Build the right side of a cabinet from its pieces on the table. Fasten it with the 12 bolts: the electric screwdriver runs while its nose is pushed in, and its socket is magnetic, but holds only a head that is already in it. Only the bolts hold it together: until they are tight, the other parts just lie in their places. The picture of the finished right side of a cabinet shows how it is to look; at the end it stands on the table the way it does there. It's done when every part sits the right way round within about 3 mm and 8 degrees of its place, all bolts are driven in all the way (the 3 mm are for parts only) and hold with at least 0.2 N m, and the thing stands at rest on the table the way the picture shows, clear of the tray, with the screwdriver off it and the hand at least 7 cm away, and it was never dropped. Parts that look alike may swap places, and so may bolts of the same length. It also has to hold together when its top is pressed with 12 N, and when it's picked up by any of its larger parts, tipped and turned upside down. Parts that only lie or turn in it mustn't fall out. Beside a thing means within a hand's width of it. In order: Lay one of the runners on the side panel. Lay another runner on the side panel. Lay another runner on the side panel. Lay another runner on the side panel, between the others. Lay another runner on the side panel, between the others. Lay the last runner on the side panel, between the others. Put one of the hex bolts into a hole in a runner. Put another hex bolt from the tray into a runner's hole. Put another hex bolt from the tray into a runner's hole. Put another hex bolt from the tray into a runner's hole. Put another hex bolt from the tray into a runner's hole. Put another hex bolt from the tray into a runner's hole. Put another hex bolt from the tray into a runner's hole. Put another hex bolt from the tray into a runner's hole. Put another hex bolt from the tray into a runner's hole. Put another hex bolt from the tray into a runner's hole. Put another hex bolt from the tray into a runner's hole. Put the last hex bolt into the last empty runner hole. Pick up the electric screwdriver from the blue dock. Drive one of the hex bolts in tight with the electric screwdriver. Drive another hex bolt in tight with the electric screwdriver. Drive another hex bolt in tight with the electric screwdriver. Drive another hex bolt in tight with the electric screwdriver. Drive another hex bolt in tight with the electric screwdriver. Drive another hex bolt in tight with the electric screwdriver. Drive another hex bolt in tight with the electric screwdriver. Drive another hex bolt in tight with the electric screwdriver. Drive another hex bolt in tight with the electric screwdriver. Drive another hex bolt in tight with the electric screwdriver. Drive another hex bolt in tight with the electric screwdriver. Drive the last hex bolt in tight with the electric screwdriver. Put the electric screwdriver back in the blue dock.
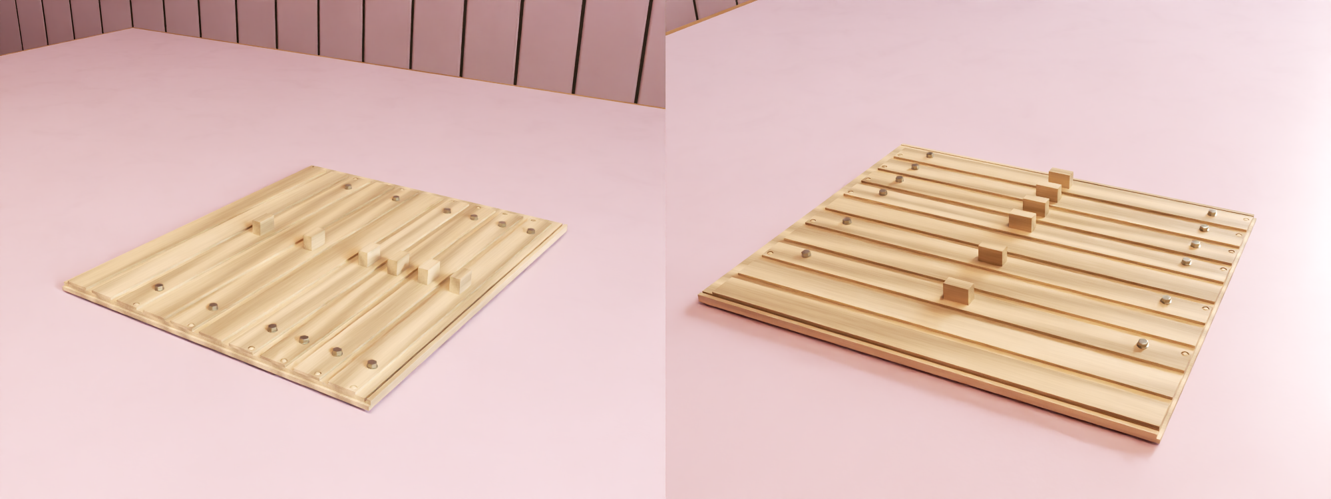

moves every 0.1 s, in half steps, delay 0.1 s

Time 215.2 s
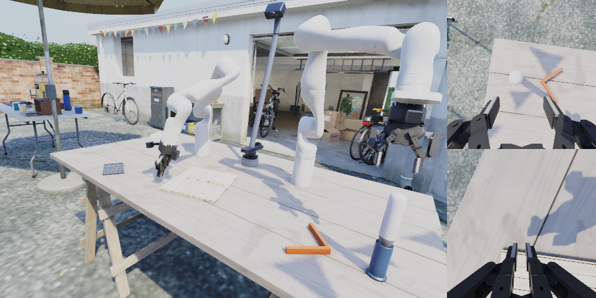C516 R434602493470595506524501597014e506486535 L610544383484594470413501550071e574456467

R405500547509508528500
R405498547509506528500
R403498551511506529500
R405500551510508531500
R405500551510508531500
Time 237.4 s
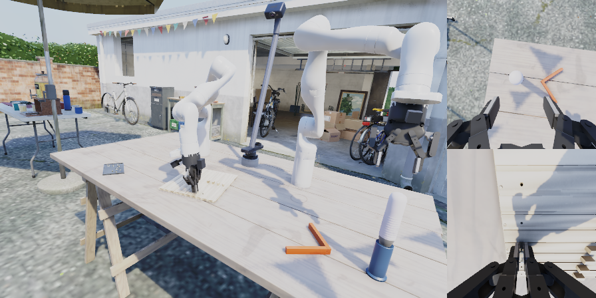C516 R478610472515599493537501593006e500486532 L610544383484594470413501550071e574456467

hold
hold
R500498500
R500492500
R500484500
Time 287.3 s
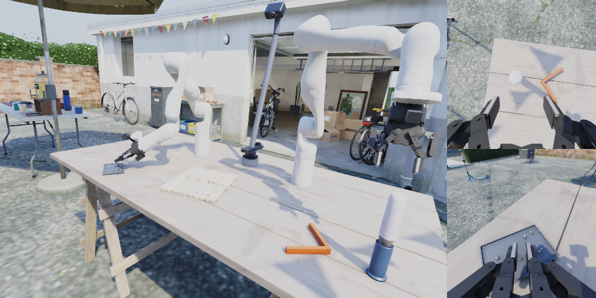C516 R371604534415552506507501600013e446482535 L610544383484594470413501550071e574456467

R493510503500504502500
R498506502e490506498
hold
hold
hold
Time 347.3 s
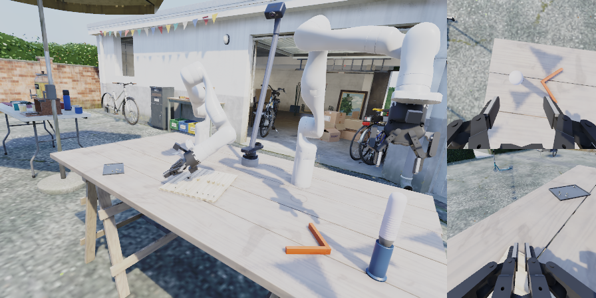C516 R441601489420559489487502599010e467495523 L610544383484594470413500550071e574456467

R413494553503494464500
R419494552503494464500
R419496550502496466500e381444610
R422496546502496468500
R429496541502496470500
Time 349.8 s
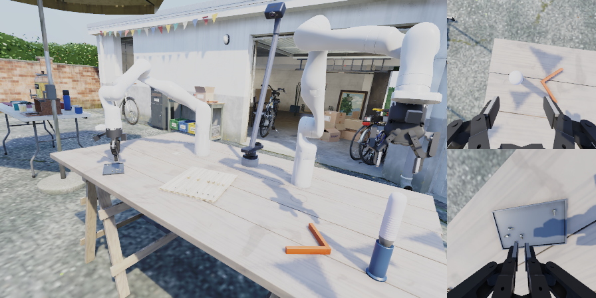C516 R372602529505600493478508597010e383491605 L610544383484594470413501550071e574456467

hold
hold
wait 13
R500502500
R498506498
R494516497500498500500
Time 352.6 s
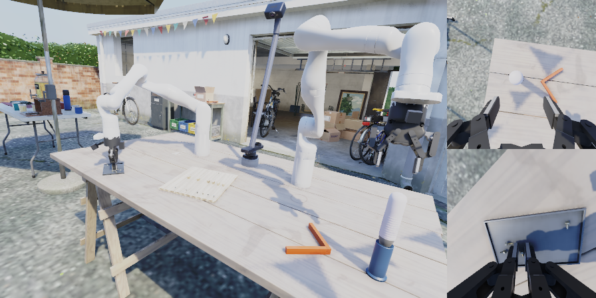C516 R370612527505600494476507597010e379498601 L610544383484594470413501550071e574456467

hold
hold
R500502500
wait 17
R500496500
R500490502
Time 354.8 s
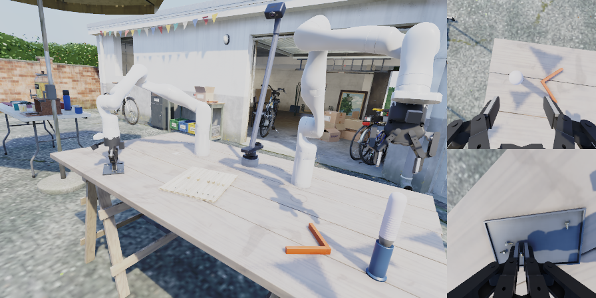C516 R370612527505600494476507597006e379498601 L610544383484594470413501550071e574456467

R504480501500500502500
R514474501499500504500
R535476500499500508500
R551480500498500512500
R564486498497500514500
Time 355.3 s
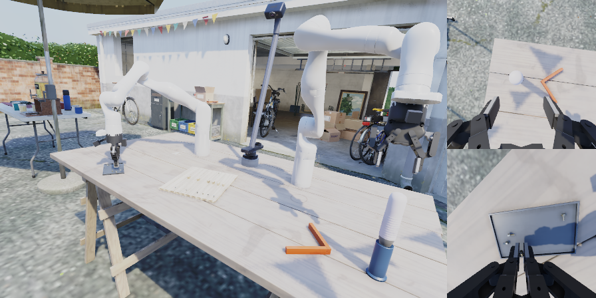C516 R374608527502600493475507597006e382493602 L610544383484594470413501550071e574456467

R569492499497500516500
R573494500497500516500
R573494500497500516500
R569496499497500514500
R565498498497500514500
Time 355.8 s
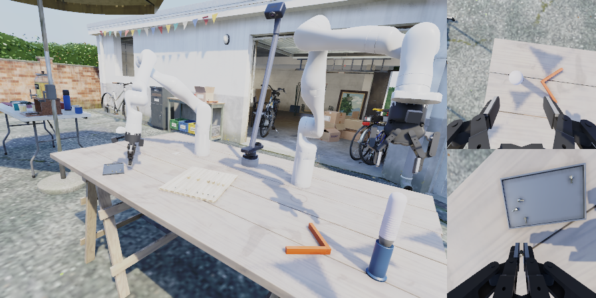C516 R392605527488599490475506597006e394477596 L610544383484594470413501550071e574456467

R561498499497500514500e546466460
R561496499498498512500
R559496501498500512500
R557496499498500512500
R557498499500500512500
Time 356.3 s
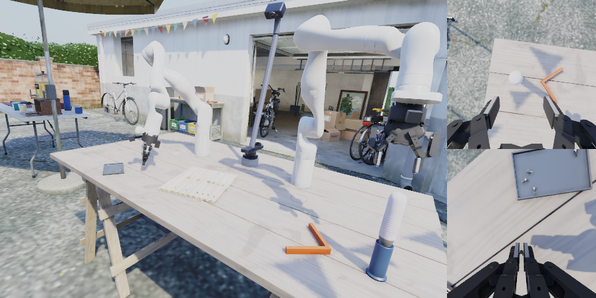C516 R408604528476596487474506596006e407468585 L610544383484594470413501550071e574456467

R559498499499500514500
R561496499497500514500
R561496501497500514500
R565496500497500514500
R571498499499500516500e557510425
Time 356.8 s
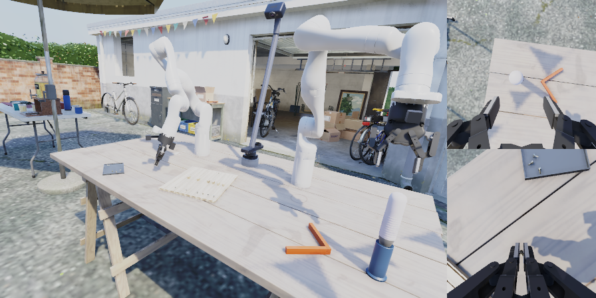C516 R424603528465592485473505596006e421464572 L610544383484594470413501550071e574456467

R578496499499500516500
R581498501499502518500
R586498500496502520500
R590498499498500520500e607534408
R596496498498500522500
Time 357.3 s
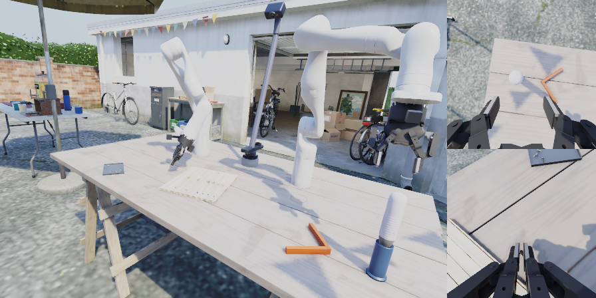C516 R444602528451586482473505596006e441468551 L610544383484594470413501550071e574456467

R600498497498502522500
R602496497497502524500
R604496498497502524500e642552448
R606496498496500524500
R606498500496502524500
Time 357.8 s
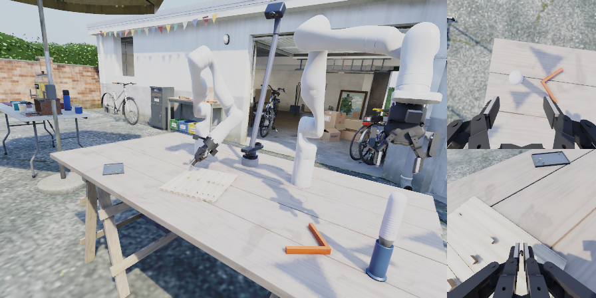C516 R471601528436574480473503596006e477478534 L610544383484594470413501550071e574456467

R608498498496502524500e635562485
R608498498497502524500
R606498500497502524500
R604500499496500524500
R600504499496500522500
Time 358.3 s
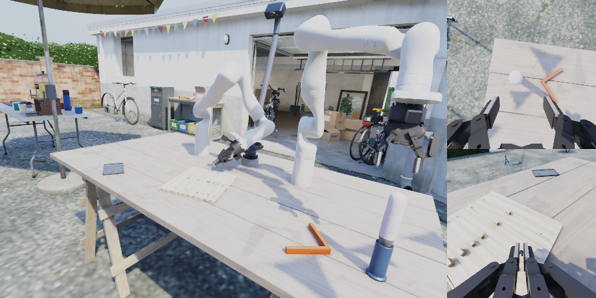C516 R499599529421558478474502597006e512494532 L610544383484594470413501550071e574456467

R591508501496502520500e617552547
R571514499497502516500e604538554
R551520498498500510500
R525520497499500506500
R511518498
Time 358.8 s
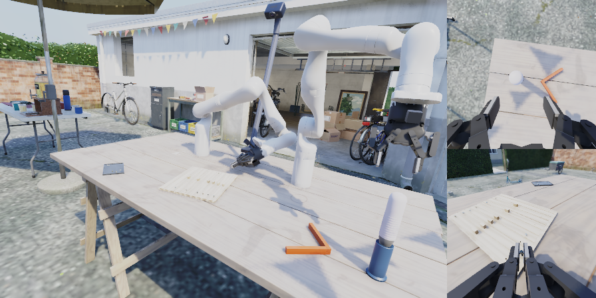C516 R520601529413544477475501597006e539507543 L610544383484594470413501550071e574456467

R502510498
hold
hold
hold
hold
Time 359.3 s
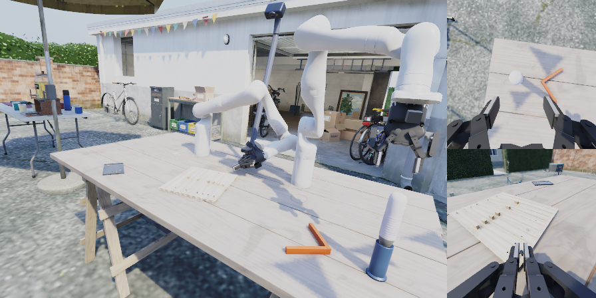C516 R522604529413543477475501597006e541510543 L610544383484594470413501550071e574456467

hold
hold
hold
hold
hold
hold
R500502500
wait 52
R494500499
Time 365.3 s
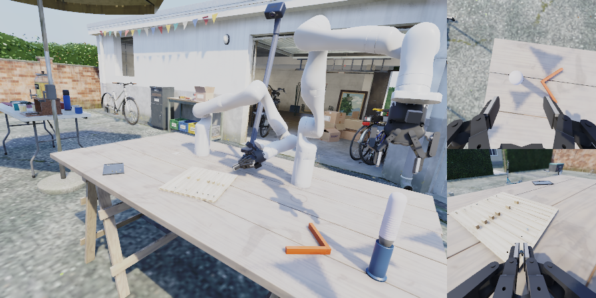C516 R522604529413543477475501597006e541510543 L610544383484594470413501550071e574456467

R486500497498500500500
R471500492496500499500
R459502490494500499500
R453504491494500499500
R455506491494500497500
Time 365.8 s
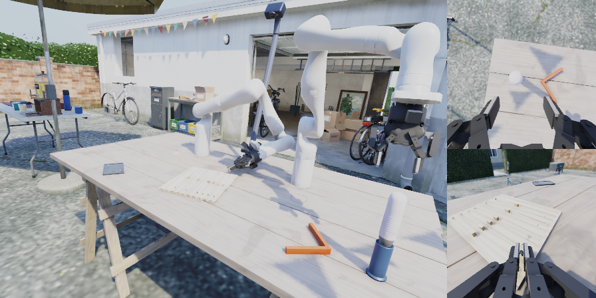C516 R515604528413542475475504597006e538508541 L610544383484594470413501550071e574456467

R467508494
R480512496498500500500
R492512499
R496512499
R500506500
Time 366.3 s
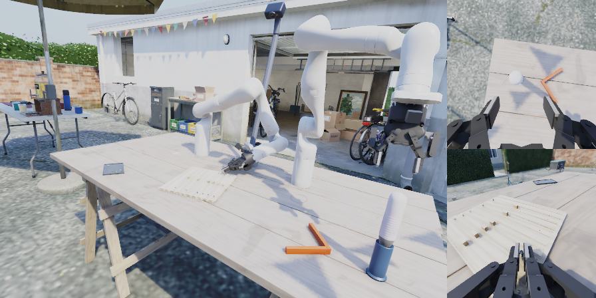C516 R508607526413542474475507596006e535508539 L610544383484594470413501550071e574456467

R500502502
R498502502
R498502500
R498500498
R499500496
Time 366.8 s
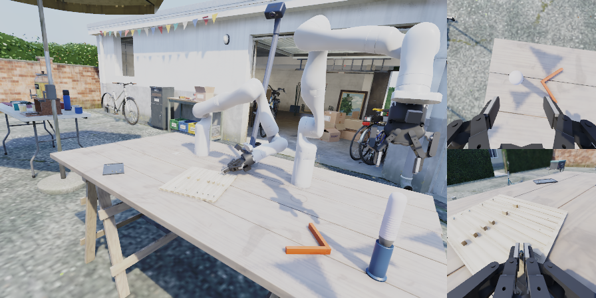C516 R508608526413543474475507596006e535508539 L610544383484594470413501550071e574456467

hold
R502500498
hold
R504500503
hold
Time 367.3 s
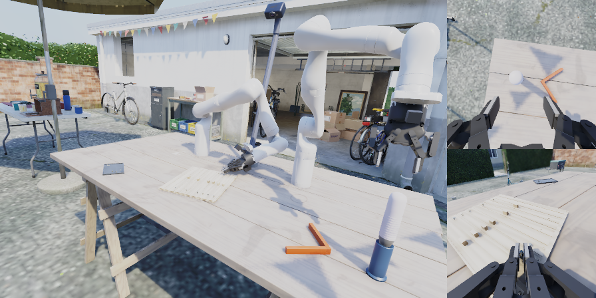C516 R508608526413543474475507597006e535508539 L610544383484594470413501550071e574456467

hold
R498502500
hold
hold
hold
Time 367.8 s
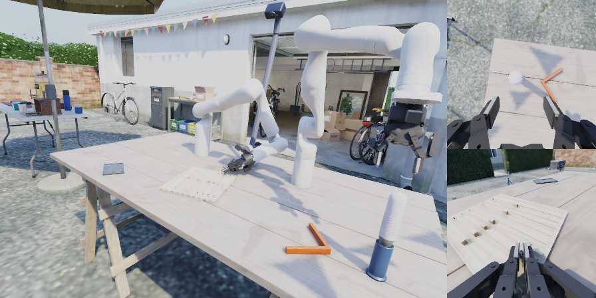C516 R508608526413543474475507596006e535509539 L610544383484594470413501550071e574456467

hold
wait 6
R502502500
hold
R500504502
hold
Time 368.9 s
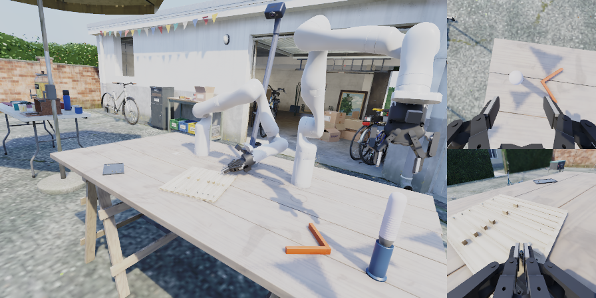C516 R508608526413542474475507597006e535509539 L610544383484594470413501550071e574456467

R500504500
hold
hold
hold
hold
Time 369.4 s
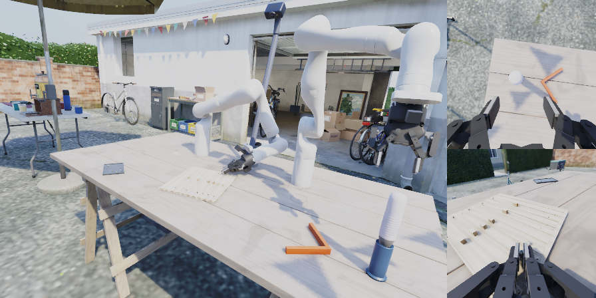C516 R508609526413543474475507596006e535509539 L610544383484594470413501550071e574456467

hold
hold
hold
hold
hold
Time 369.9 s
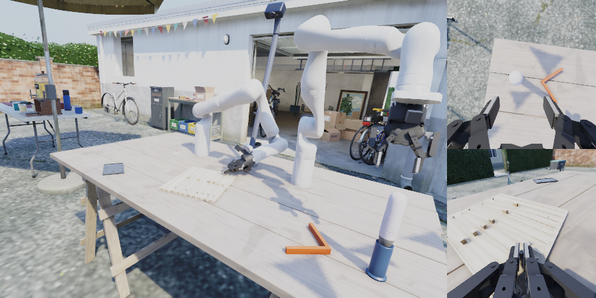C516 R508609526413543474475507596006e535509539 L610544383484594470413501550071e574456467

hold
hold
hold
hold
hold
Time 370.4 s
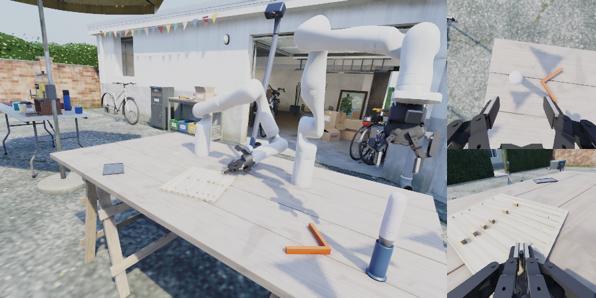C516 R508609526413543474475507596006e535509539 L610544383484594470413501550071e574456467

hold
R500502500498500500514
R500502500498500500504
R500500500500500500500
hold
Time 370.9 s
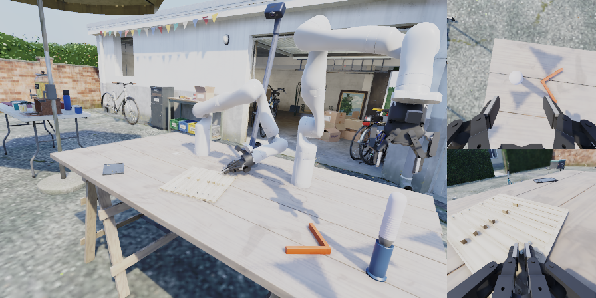C516 R508609526413543474475508596020e535509539 L610544383484594470413501550071e574456467

R500496500
R500492500
R498486500
R496478499
R488474500501500496500
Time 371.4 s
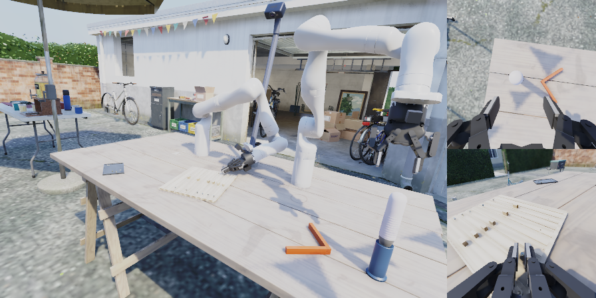C516 R508607526413543474475507596010e535508539 L610544383484594470413501550071e574456467

R475474501501498492500
R453478499502498488500
R435484500505498485500
R416488500506496481500
R408492501506496477500
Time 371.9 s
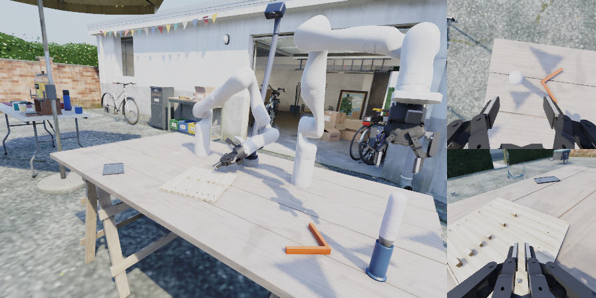C516 R496601526418551474474507596010e524495538 L610544383484594470413501550071e574456467

R402494500507496475500
R402496502509494475500
R402498502509494475500
R400498501509496475500
R400496501511496476500e358440540
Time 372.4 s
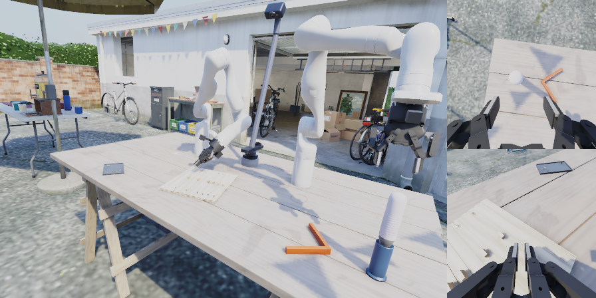C516 R470601525433569475470506595010e493476538 L610544383484594470413500550071e574456467

R404496502511494476500
R410496503510494478500
R416496502508494479500
R423496500508494481500
R427496500509496483500
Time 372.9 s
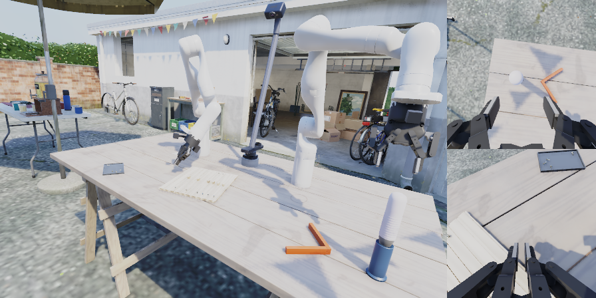C516 R446600525449583479467503594010e460462551 L610544383484594470413501550071e574456467

R433496499507496485500
R439496501507496487500e437486555
R443498501507496487500
R447498500507496487500
R451500501506498489500
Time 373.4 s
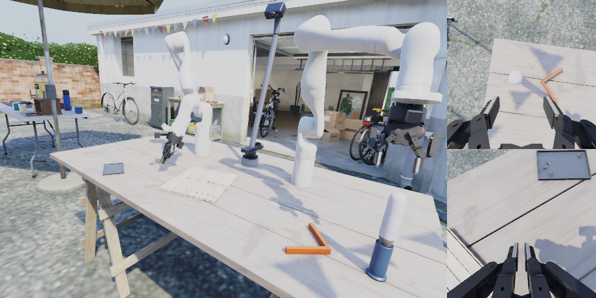C516 R429600525460590484463500593010e441457566 L610544383484594470413501550071e574456467

R455498500506498489500
R455500500506496489500
R453498501506496491500
R455498502506496491500
R455498502506496489500
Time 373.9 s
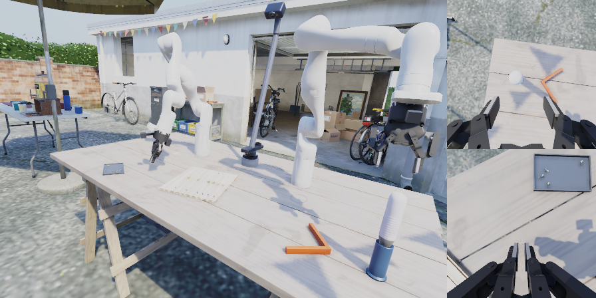C516 R417599525469594489460498592010e430458574 L610544383484594470413501550071e574456467

R451500501506498489500
R451498501508498489500
R449500500508496489500
R443498501508494489500
R440500503509494487500
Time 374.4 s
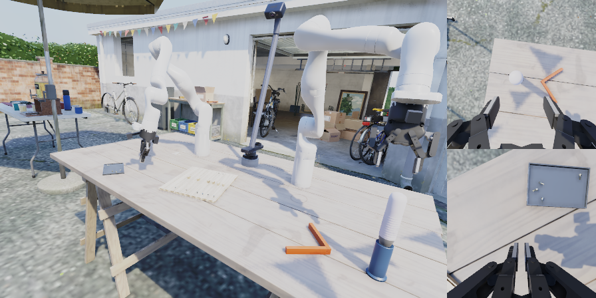C516 R404599525479598495457495590010e416463581 L610544383484594470413501550071e574456467

R438500503511496486500
R436502502511496486500
R433504501511494486500
R435506502510494488500
R445510502510496490500
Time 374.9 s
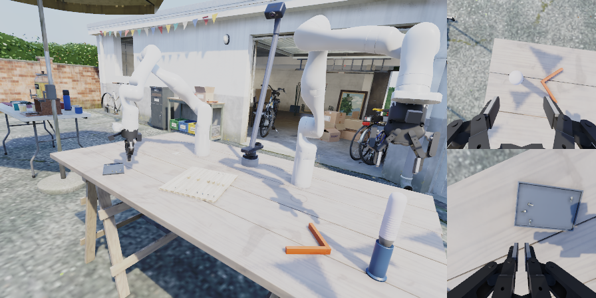C516 R387599525491600503451493587010e401473586 L610544383484594470413501550071e574456467

R461512501507496493500
R480514500
R490510500
hold
hold
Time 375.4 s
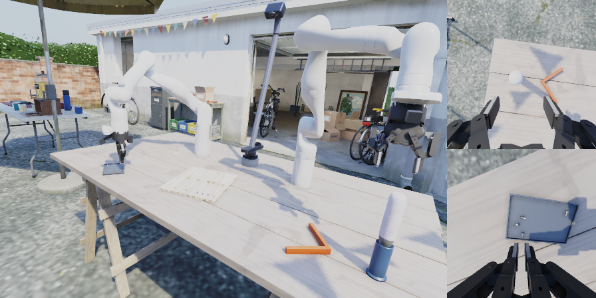C516 R380602525495600508449491586010e394482585 L610544383484594470413501550071e574456467

hold
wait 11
R498502500
R496508499
R492518499500502498500
R488530498
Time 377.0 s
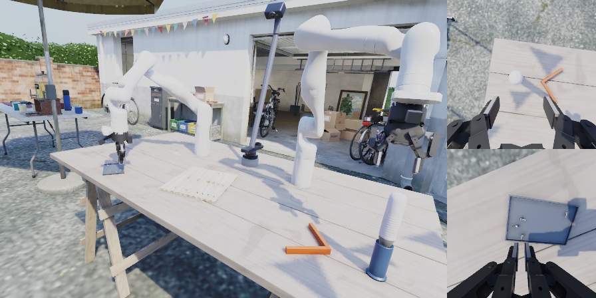C516 R379603525495600508449491586010e394482585 L610544383484594470413501550071e574456467

R486536497500502500500
R488536498
R492528499
R496520499
R500512500
